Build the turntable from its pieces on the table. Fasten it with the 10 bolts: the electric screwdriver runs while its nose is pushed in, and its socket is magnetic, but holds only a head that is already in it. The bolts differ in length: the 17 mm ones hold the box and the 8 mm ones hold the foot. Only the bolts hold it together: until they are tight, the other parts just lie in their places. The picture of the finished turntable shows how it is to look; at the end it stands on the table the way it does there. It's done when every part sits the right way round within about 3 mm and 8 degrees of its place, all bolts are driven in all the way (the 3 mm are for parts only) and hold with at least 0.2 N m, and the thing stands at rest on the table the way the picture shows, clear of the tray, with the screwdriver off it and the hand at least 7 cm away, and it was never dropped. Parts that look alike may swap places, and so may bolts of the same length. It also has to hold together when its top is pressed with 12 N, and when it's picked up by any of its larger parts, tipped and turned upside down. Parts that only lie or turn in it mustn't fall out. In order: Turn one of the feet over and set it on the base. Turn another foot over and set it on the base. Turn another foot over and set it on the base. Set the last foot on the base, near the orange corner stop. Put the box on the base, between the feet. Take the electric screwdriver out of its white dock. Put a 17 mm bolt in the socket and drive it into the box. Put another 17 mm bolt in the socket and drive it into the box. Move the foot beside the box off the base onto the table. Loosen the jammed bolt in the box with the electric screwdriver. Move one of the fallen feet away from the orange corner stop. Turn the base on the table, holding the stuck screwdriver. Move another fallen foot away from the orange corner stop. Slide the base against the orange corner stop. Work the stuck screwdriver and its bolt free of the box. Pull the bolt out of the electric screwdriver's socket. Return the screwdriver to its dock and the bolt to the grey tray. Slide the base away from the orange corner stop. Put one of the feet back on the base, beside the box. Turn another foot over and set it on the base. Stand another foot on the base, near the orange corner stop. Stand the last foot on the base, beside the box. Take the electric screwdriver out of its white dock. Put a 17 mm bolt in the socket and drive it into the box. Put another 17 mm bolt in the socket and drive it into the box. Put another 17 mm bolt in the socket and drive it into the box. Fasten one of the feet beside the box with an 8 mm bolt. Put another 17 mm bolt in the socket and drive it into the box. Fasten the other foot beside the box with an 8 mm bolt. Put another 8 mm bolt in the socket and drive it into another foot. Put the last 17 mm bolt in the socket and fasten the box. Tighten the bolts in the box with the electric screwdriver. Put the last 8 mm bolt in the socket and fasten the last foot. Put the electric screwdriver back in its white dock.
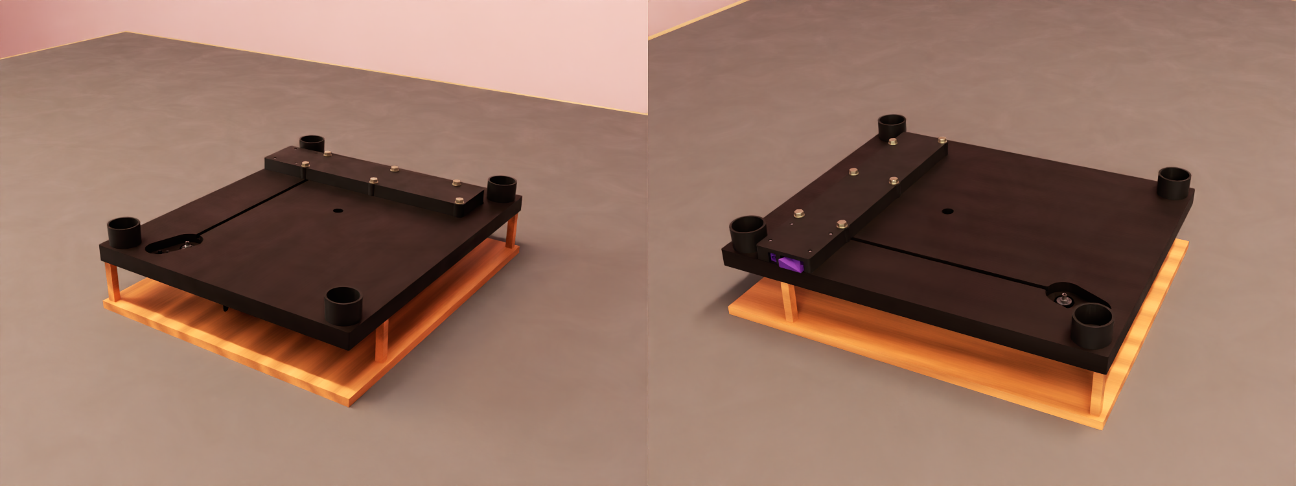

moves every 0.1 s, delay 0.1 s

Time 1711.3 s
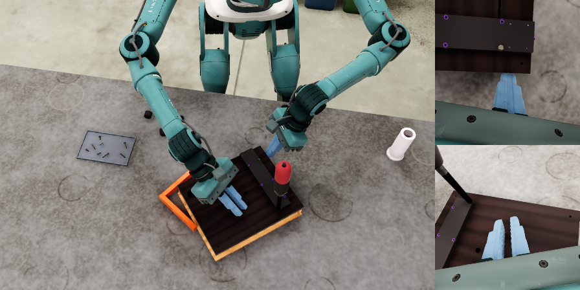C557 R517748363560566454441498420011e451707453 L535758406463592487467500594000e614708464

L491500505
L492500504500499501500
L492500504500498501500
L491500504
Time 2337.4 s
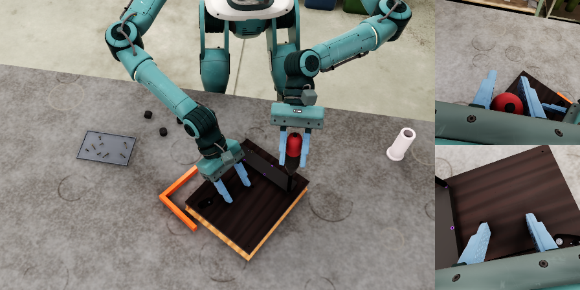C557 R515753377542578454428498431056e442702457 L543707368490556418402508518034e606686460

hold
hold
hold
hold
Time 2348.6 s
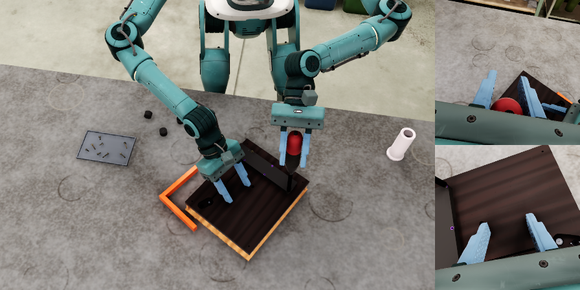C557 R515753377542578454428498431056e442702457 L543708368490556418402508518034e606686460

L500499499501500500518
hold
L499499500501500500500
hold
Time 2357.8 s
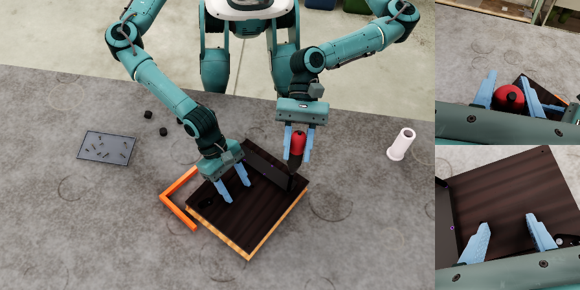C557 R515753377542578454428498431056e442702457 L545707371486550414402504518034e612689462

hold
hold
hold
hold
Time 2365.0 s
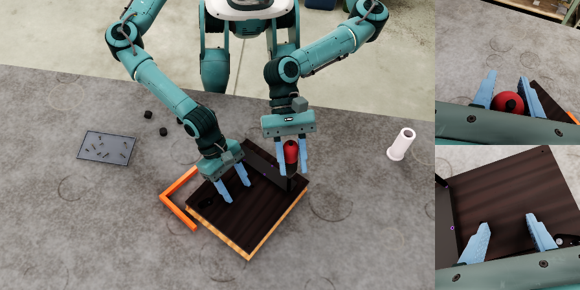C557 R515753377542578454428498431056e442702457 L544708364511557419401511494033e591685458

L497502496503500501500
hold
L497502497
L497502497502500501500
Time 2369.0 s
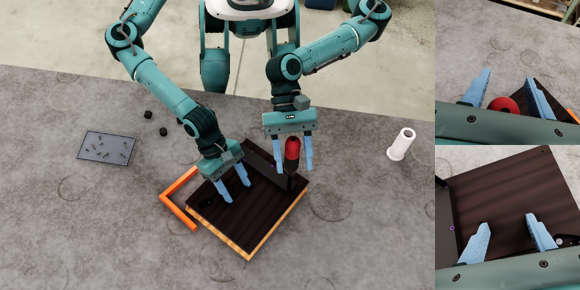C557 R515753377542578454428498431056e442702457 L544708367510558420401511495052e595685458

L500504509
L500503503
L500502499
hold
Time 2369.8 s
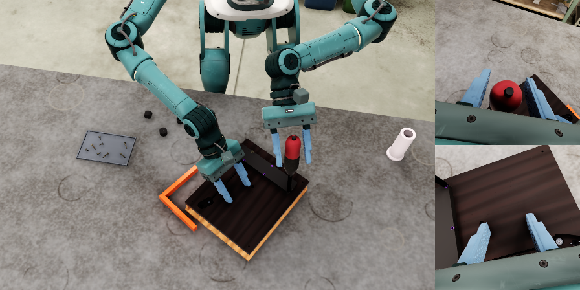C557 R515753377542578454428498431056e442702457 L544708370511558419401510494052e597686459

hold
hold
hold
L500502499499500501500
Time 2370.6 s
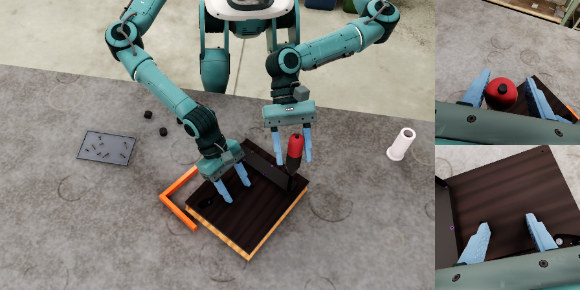C557 R515753377542578454428498431056e442702457 L545709371510554417401509494052e600687459

hold
L499502498500500500460
L499502498500500500460
L500503498500500500460
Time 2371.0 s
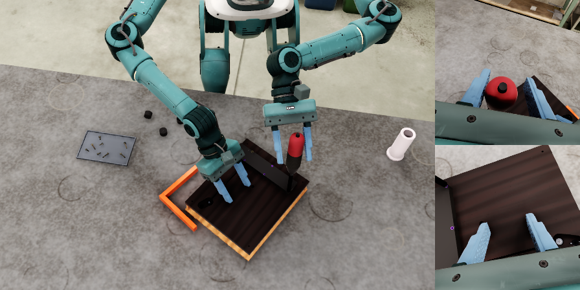C557 R515753377542578454428498431056e442702457 L545708371510554416401509494048e600687459

L500503498500500500467
hold
hold
hold
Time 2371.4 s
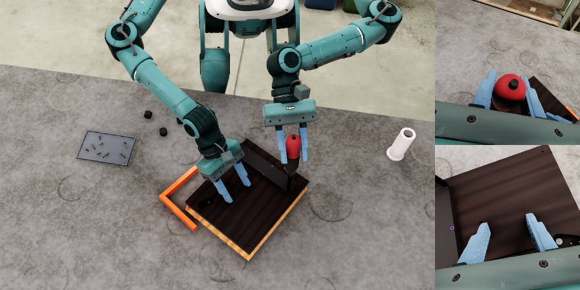C557 R515753377542578454428498431056e442702457 L545709371509553416401508494034e601687459

L500502499
hold
hold
hold
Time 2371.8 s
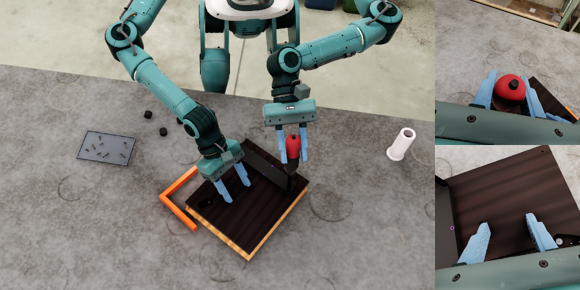C557 R515753377542578454428498431056e442702457 L545708371509552415400508494034e601688459

hold
hold
hold
hold
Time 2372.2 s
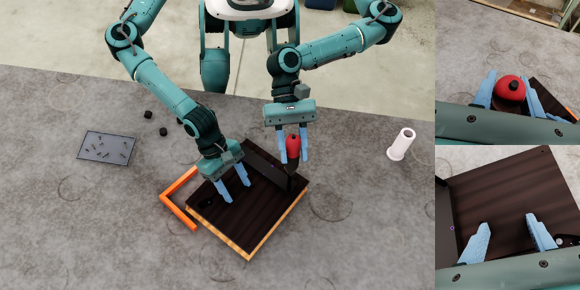C557 R515753377542578454428498431056e442702457 L545708371509552415400508494034e601688459

hold
hold
hold
hold
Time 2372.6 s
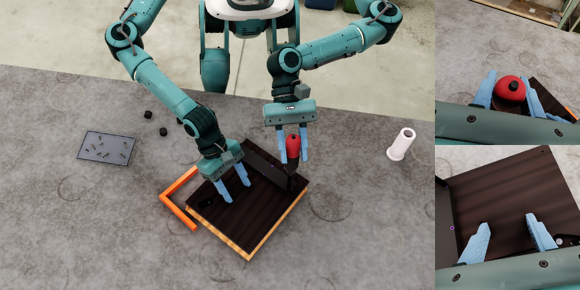C557 R515753377542578454428498431056e442702457 L545708371509552415400508494033e601688459

hold
hold
hold
hold
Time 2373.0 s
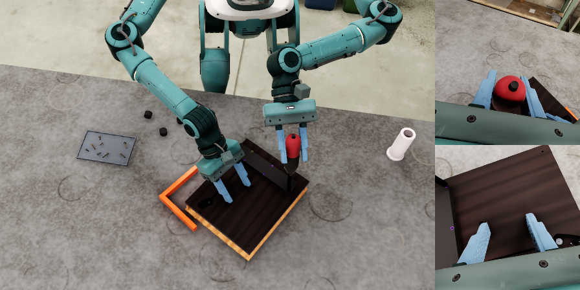C557 R515753377542578454428498431056e442702457 L545708371509552415400508494034e601688459

hold
hold
hold
hold
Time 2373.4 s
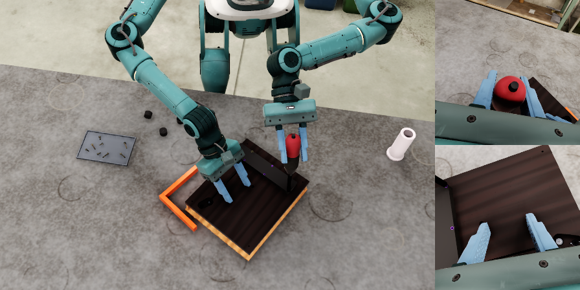C557 R515753377542578454428498431056e442702457 L545708371509552415400508494034e601688459

hold
hold
L500502498
L498502497502500499500
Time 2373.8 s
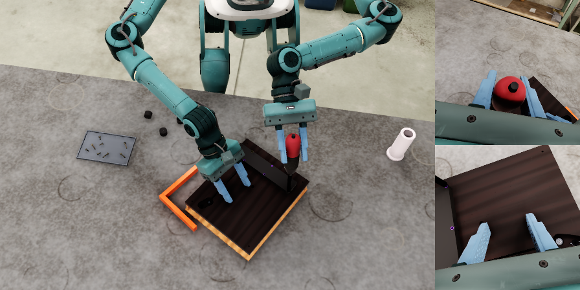C557 R515753377542578454428498431056e442702457 L545708371509553415401508494034e601687459

L497502496
L495503495502500499500
L495502495
L494502495502500500500
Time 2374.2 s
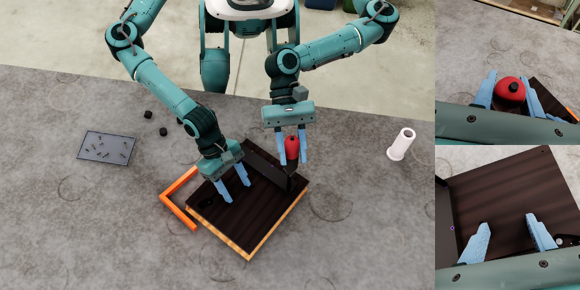C557 R515753377542578454428498431056e442702457 L544708370511554416401510494034e598687459

L494502495502500500500
L494502496
L496502496
L496502497502500502500
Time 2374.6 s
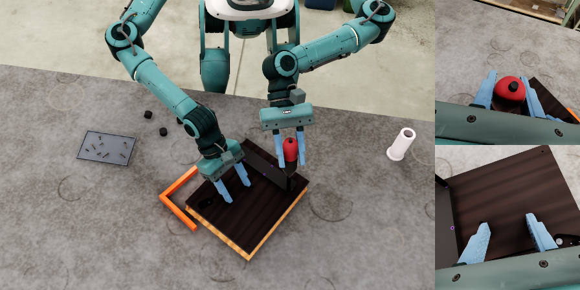C557 R515753377542578454428498431056e442702457 L544709369511554417401511494034e596687459

L496502497
L495502497502501501500
L496502497503501502500
L496503497503500502500
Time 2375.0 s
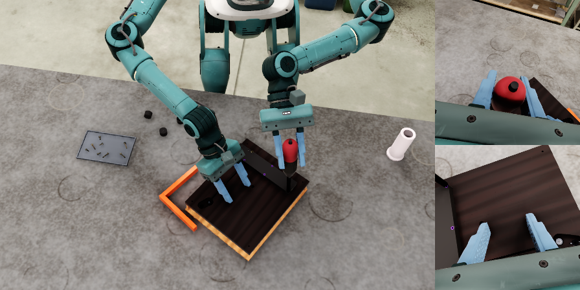C557 R515753377542578454428498431056e442702457 L543709368511555417401511494034e595686458

L495502497502500501500
L497502496
L497502496502500502500
L496502496
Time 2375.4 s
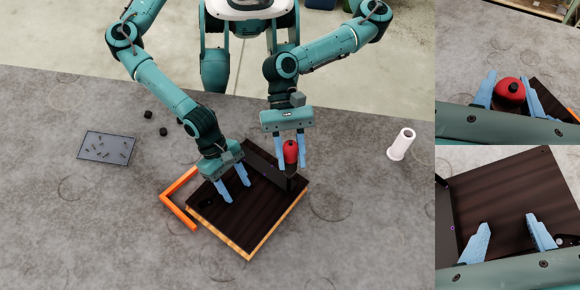C557 R515753377542578454428498431056e442702457 L544709367512556418401511494034e594686458

hold
hold
hold
hold
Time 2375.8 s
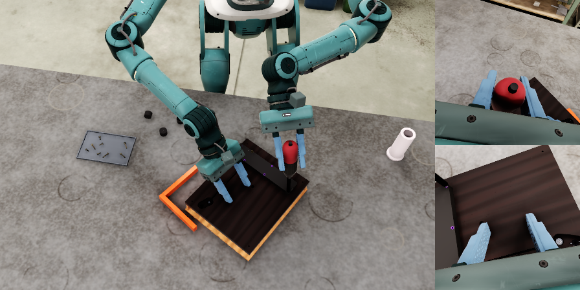C557 R515753377542578454428498431056e442702457 L543708367512556418401512493034e594686458

hold
hold
hold
hold
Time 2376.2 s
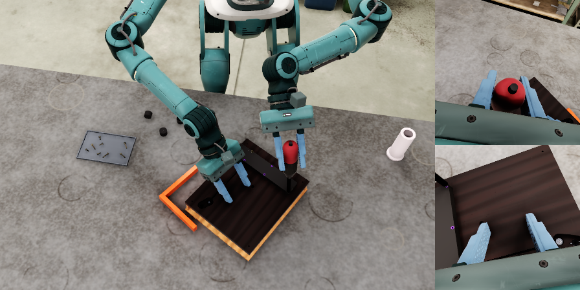C557 R515753377542578454428498431056e442702457 L544708367512557418401511494033e594686458

L496503498502500501500
L497503498
hold
hold
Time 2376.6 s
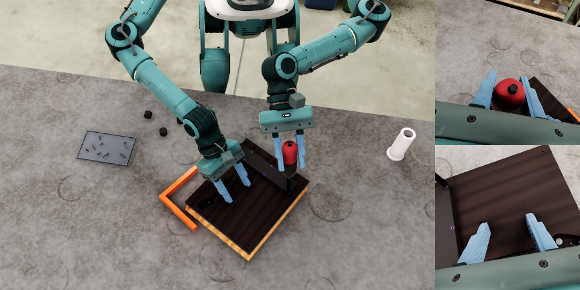C557 R515753377542578454428498431056e442702457 L543708367512557419401512494033e593686458

hold
hold
hold
hold
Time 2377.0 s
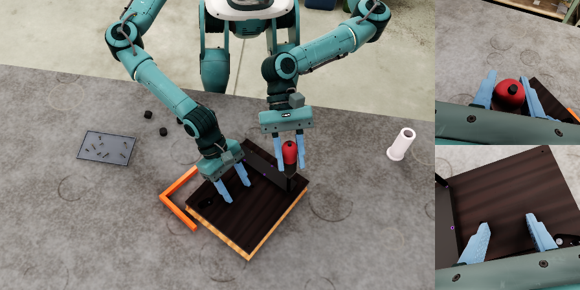C557 R515753377542578454428498431056e442702457 L543708367512557418401513494033e593686458

hold
hold
hold
hold
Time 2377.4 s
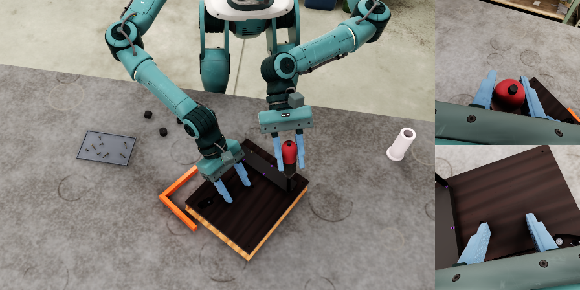C557 R515753377542578454428498431056e442702457 L543708367512557419401512494034e593686458

hold
hold
L498504498
L499504497502500503500
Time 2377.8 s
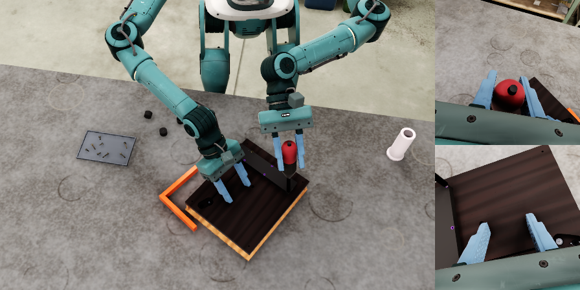C557 R515753377542578454428498431056e442702457 L543708367512557419401513494034e593685458

L500504495503500503500
L500504494503500503500
L500504493503500503500
L501504492504499503500
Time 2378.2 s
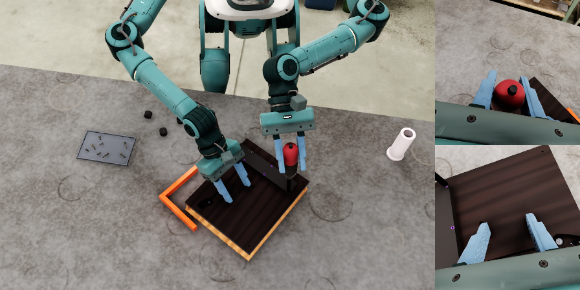C557 R515753377542578454428498431056e442702457 L543708365511559420401512495034e592685458

L502504492504499503500
hold
L501503497502500502500
hold
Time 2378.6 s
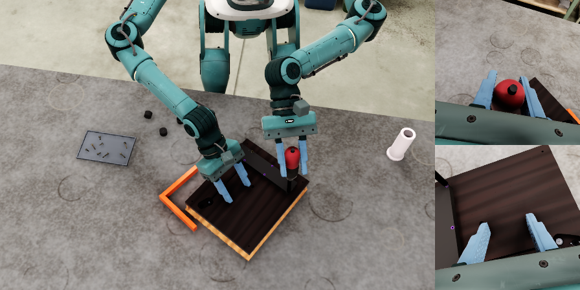C557 R515753377542578454428498431056e442702457 L544709363511561422401511494034e590685458

L501503497
L501503497503499503500
L501504498
L500503498
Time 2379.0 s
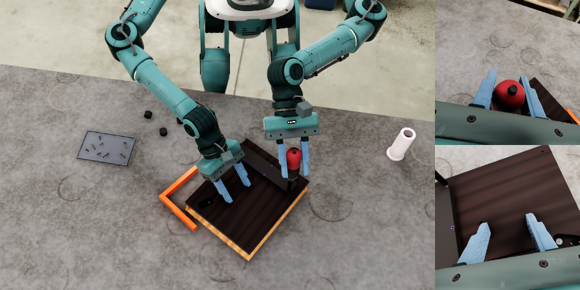C557 R515753377542578454428498431056e442702457 L545709363510562422401509494034e590685458

L501504497503500502500
L501503498
L502503498502499502500
L503504497502499502500
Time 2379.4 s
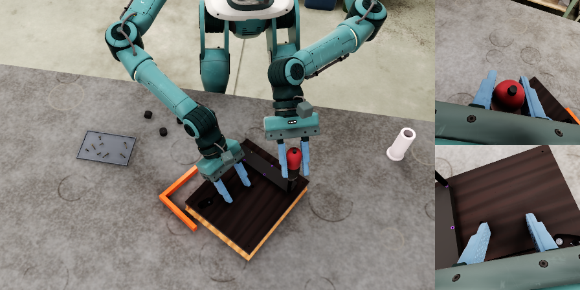C557 R515753377542578454428498431056e442702457 L545709363510563423401509495034e591685458

hold
hold
hold
hold
